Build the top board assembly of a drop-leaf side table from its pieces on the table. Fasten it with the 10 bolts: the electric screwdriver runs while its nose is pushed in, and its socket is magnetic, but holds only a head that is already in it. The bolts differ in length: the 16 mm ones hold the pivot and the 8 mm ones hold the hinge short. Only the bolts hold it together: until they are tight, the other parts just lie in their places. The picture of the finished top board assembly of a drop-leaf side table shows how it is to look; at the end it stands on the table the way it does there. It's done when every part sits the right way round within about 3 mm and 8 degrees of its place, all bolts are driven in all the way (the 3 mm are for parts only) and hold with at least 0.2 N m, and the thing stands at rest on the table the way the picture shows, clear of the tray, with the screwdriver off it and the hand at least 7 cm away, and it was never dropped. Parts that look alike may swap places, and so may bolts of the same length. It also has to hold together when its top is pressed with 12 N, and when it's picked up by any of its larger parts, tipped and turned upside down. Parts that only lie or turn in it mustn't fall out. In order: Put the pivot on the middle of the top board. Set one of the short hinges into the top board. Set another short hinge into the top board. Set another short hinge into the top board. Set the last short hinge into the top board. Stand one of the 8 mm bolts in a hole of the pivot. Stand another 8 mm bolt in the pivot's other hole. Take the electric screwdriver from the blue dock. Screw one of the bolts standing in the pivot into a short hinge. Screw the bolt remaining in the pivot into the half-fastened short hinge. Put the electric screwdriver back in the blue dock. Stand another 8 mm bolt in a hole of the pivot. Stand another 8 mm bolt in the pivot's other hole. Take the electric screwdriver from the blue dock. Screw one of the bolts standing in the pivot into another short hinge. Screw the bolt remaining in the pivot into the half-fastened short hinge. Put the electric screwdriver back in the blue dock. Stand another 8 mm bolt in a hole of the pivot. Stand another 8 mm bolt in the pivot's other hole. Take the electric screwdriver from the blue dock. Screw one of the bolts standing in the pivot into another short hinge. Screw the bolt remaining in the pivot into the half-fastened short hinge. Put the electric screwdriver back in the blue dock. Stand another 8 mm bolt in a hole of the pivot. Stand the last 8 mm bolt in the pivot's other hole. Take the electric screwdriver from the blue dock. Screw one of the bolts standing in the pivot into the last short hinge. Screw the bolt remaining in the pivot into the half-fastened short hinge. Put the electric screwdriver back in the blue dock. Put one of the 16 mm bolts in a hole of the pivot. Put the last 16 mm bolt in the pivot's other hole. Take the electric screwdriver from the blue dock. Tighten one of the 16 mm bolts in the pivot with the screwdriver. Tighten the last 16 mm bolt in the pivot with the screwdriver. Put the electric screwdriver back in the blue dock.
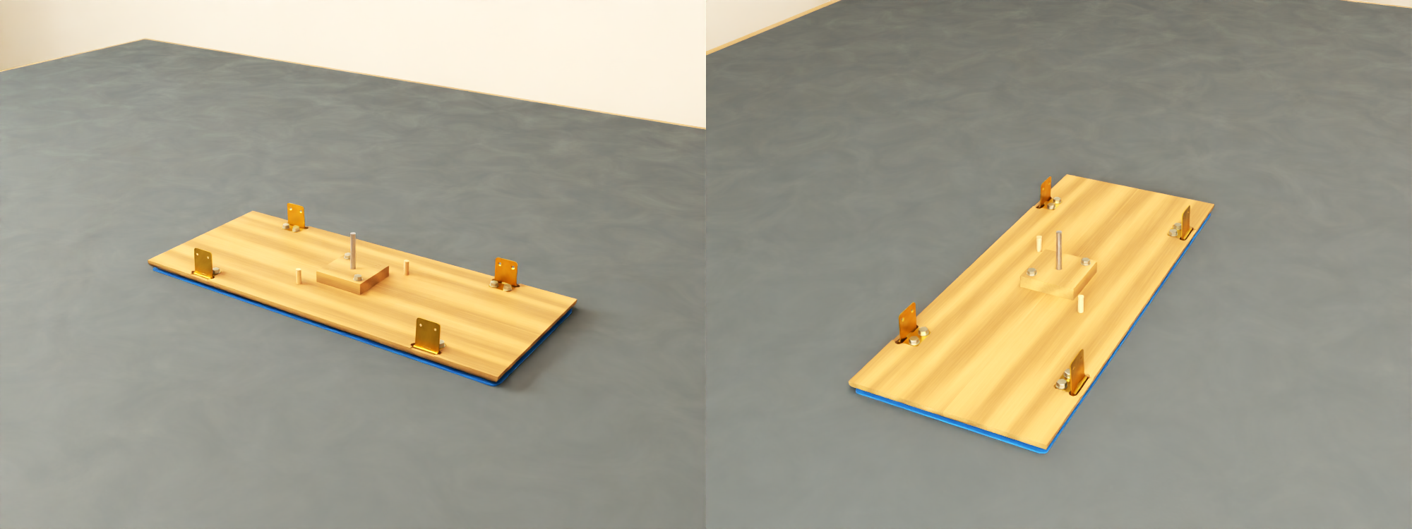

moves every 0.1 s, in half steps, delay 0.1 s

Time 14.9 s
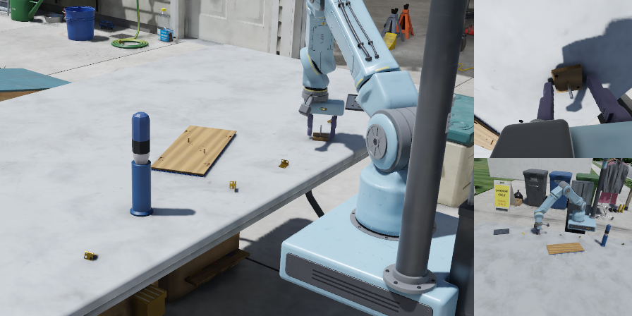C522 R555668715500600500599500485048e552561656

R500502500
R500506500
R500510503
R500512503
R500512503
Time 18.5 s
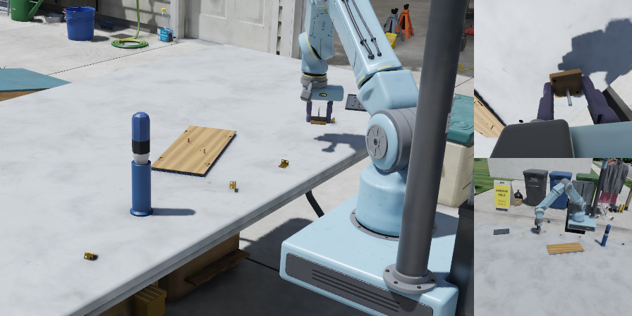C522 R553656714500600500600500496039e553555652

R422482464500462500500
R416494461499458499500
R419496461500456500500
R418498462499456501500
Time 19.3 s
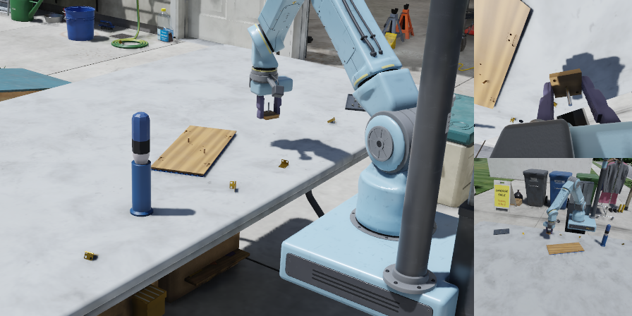C522 R517652698500600500580500561039e541549640

R419502464500454500500
R420502465500454500500
R419500467500456500500
R422498467500460500500
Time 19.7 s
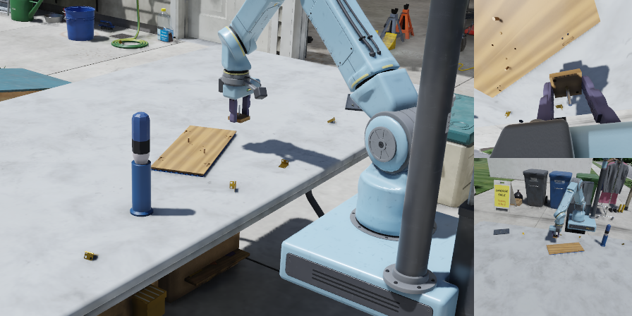C522 R499652690500600500554500584039e535550637

R423500465499464501500
R427506467500470503500
R437514471501474501500
R451524477500480500500
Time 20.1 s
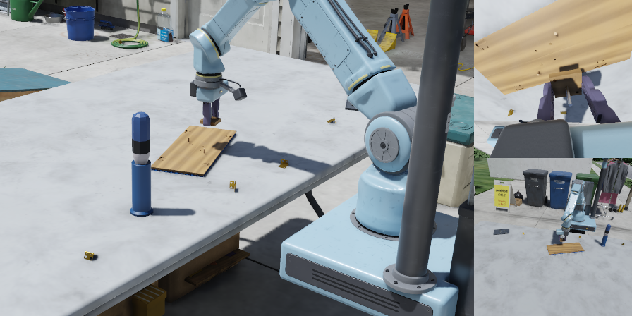C522 R485653683500600500535500594039e530552635

R466530485500486500500
R485532490500492500500
R496524496500496500500
R500512500
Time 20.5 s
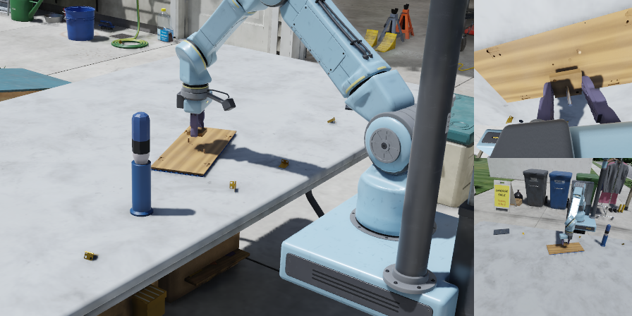C522 R479659680500600500526500597039e525556635

hold
hold
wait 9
R500504500
R499514499
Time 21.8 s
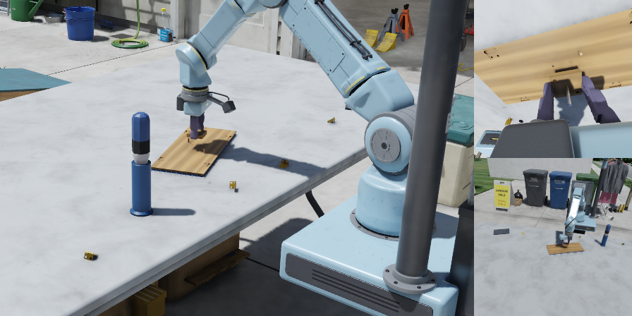C522 R479660680500600500525500597039e525557636

R497524497
R499526499
R500522500
hold
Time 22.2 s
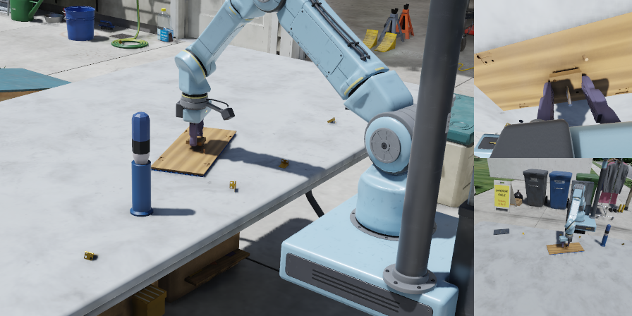C522 R479665680500600500525500597039e523560637

hold
hold
R500500500
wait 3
R500502500
R500504500
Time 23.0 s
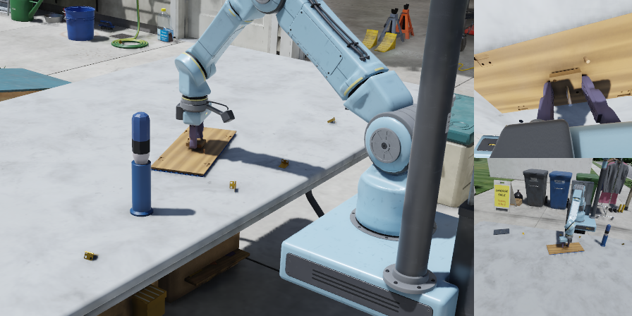C522 R479666680500600500525500597039e523560637

R501506499
R501506499
R500508500
R500508500
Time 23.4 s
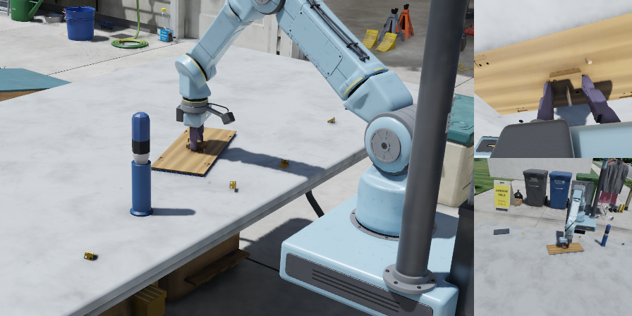C522 R479667680500600500525500597039e522561638

R500506500
R501508501
R501508501
R500500500
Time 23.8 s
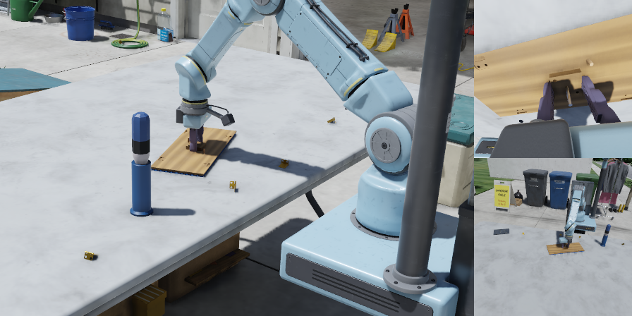C522 R479668680500600500525500597039e522561638

hold
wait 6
R499502501
R497504503
R496504501
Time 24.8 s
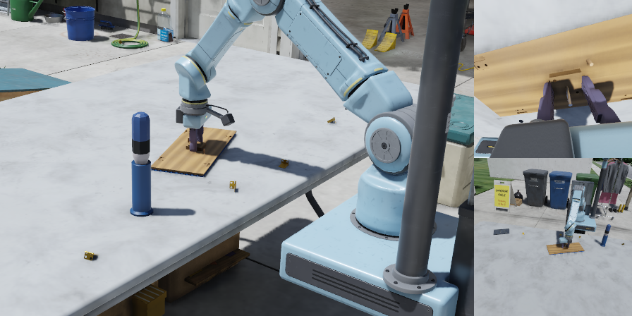C522 R479668680500600500525500597039e522562638

R496504498
R497504497
R499504496
R502504496
R503504497
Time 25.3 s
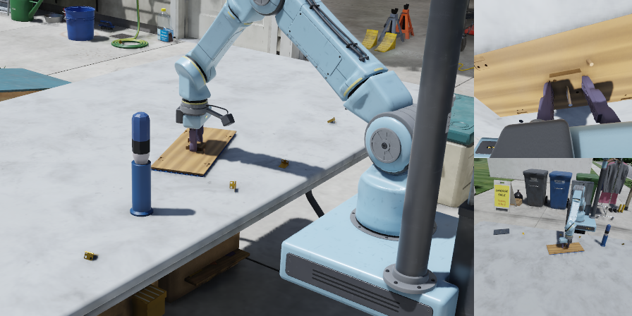C522 R479668680500600500525500597039e522561638

R504504499
R504504502
R503504503
R501504504
R498506504
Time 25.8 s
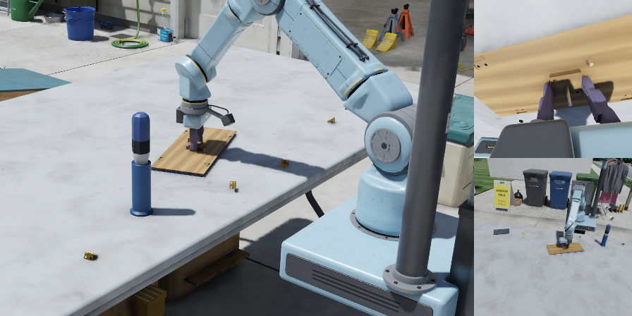C522 R479668680500600500525500597039e522561638

R497504503
R499504501
R500504500
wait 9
R500504500500500500515
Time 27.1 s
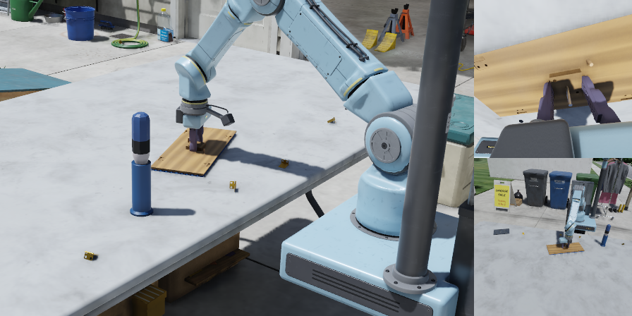C522 R479668680500600500525500597039e522562638

R500504500500500500509
hold
hold
hold
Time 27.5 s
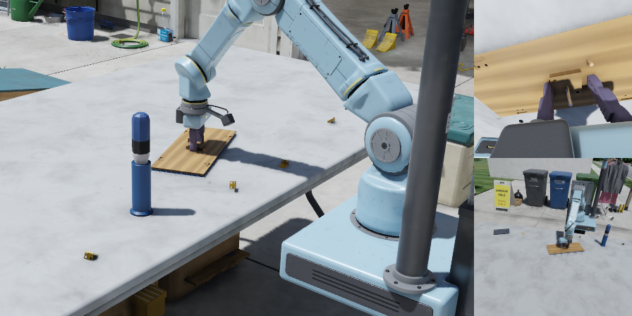C522 R479668680500600500525500597048e522562638

hold
R500502497
R500494497
R500482497
R500468500
R500460500
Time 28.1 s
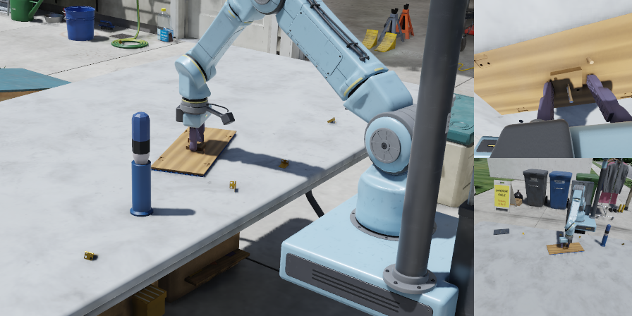C522 R479666679500600500525500597048e523560637

R500460500
R499466499
R499482499
R500494500
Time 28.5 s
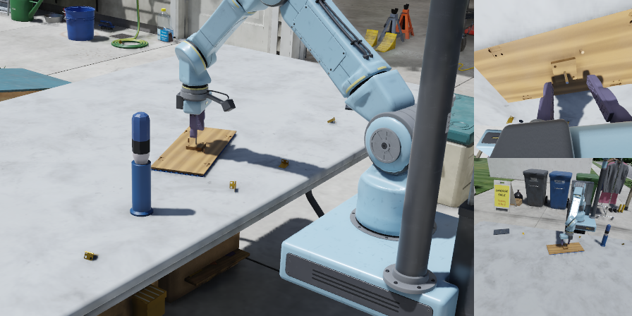C522 R479658679500600500525500597048e525556635

hold
hold
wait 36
R499484496
R496460490
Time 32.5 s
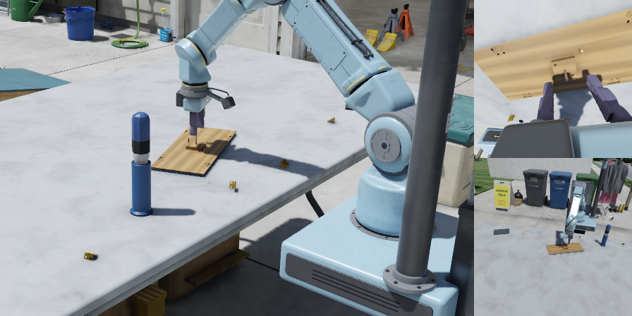C522 R479657679500600500525500597048e525555635

R504460463500502500500
R518478428500504500500
R528492407500504500500
R534498405500504500500
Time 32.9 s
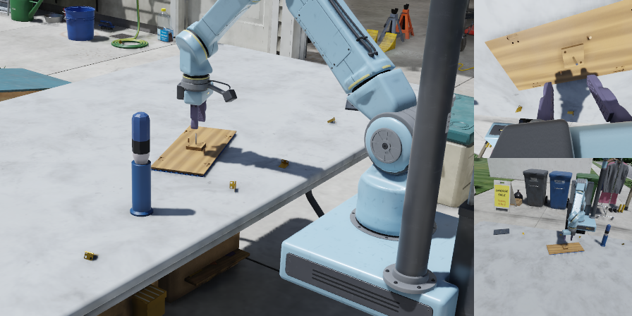C522 R481650671500600500527500596048e528548628

R535502409500506500500
R534500410500506500500
R531500410499506499500
R528502407499508499500
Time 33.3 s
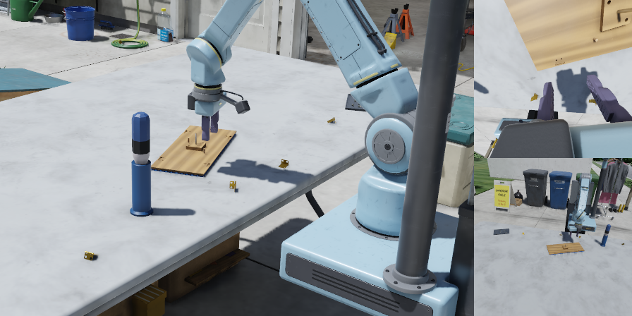C522 R489650648499600501531500595048e532537614

R520502402500508500500
R511502398500508500500
R504502400499508499500
R498502405499508499500
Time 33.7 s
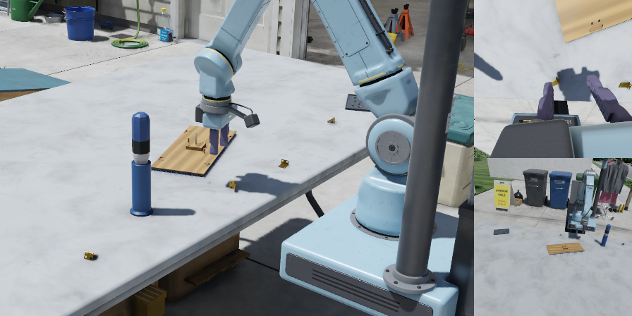C522 R493651627500600501537500593048e533532602

R491504406500508500500
R484504405500508500492
R477506406500508500500
R472506406500508500500
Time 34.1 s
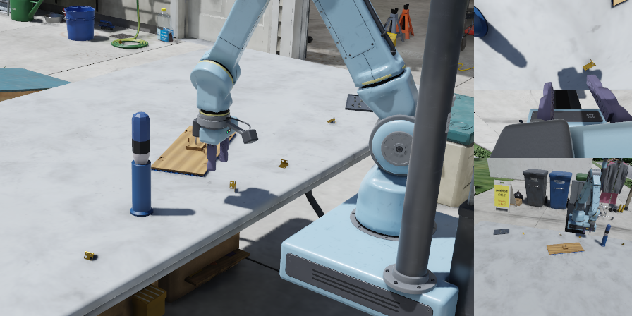C522 R492651609500600501542500591048e532531593

R466504403500508500500
R462498407499508501500
R457496414497510500500
R451498417499508499500
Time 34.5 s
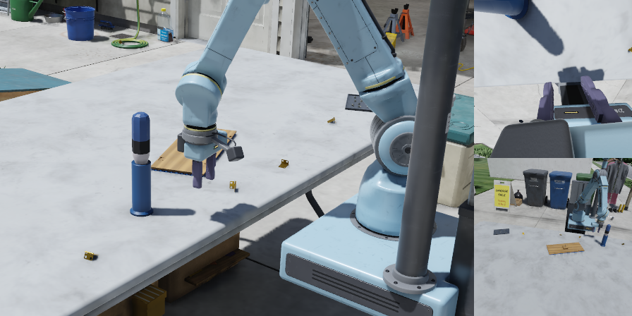C522 R485652588499600501548500588040e528532581

R443502419500508500500
R436504418500508500500
R430502423500508500500
R426502433499506501500
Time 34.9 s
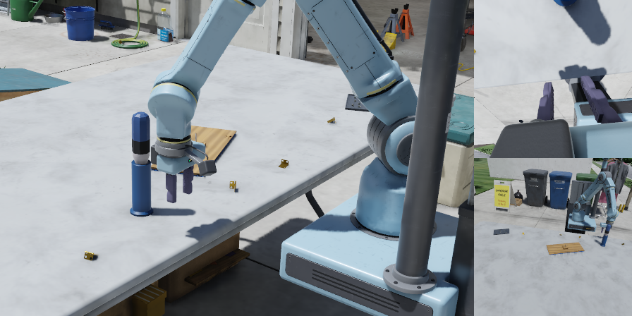C522 R473652570500600500554500584040e522536570

R424502440499506501500
R425502441500506500500
R432502446500504500500
R442502453499504501500
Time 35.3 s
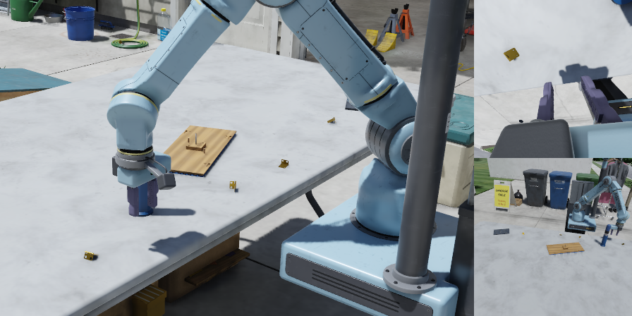C522 R457652556500600500558500582040e514544561

R453502459
R460502463500502500500
R474510470
R488518478
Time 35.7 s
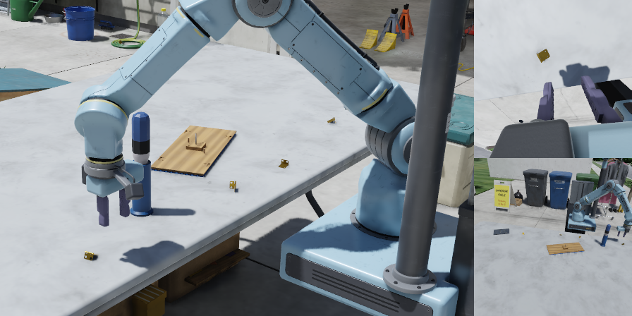C522 R445653545500600500560500580040e508552555

R497516489
hold
hold
hold
